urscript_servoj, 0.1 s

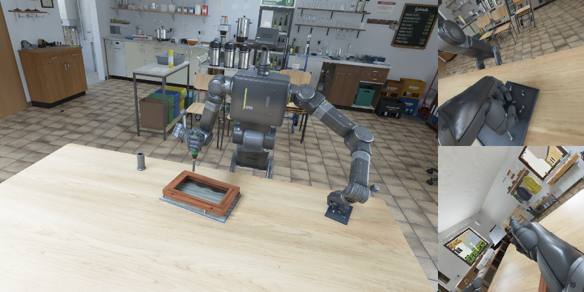R joints -3 12 17 122 93 -55 27, 402 -164 288, 12 99 6, 98 -13 14, 0, tips 54 100 78, 22 48 78, 5 43 74, -11 41 73, -29 44 74. L joints 46 58 -64 70 87 -105 -139, 315 460 -1, -11 18 -98, 89 45 -2, 3, tips 17 -34 106, 18 -60 108, 6 -44 75, -10 -40 66, -21 -39 59. Torso joints 312. Base. Camera 1392 79 779, -87 -17 -45, -23 97 7
servoj([-0.0580, 0.2164, 0.2918, 2.1318, 1.6295, -0.9652, 0.4665]) # right
rq_move(255) # right
set_thumb([0.054, 0.100, 0.078]) # right
set_index([0.022, 0.048, 0.078]) # right
set_middle([0.005, 0.043, 0.074]) # right
set_ring([-0.011, 0.041, 0.073]) # right
set_little([-0.029, 0.044, 0.074]) # right
servoj([0.7949, 1.0059, -1.1210, 1.2233, 1.5171, -1.8411, -2.4337]) # left
rq_move(247) # left
set_thumb([0.017, -0.034, 0.106]) # left
set_index([0.018, -0.060, 0.108]) # left
set_middle([0.006, -0.044, 0.075]) # left
set_ring([-0.010, -0.040, 0.066]) # left
set_little([-0.021, -0.039, 0.059]) # left
set_torso([0.312])
set_base([0.000, 0.000, 0.0000])

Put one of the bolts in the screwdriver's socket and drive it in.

servoj([-0.0570, 0.2198, 0.2909, 2.1343, 1.6248, -0.9653, 0.4701]) # right
set_thumb([0.054, 0.100, 0.077]) # right
set_index([0.022, 0.048, 0.074]) # right
set_middle([0.005, 0.044, 0.070]) # right
set_ring([-0.012, 0.042, 0.070]) # right
set_little([-0.029, 0.044, 0.073]) # right
servoj([0.7898, 1.0000, -1.1227, 1.2148, 1.5135, -1.8338, -2.4383]) # left
rq_move(246) # left
set_thumb([0.017, -0.034, 0.107]) # left
set_ring([-0.010, -0.040, 0.065]) # left
set_base([0.000, 0.000, -0.0002])
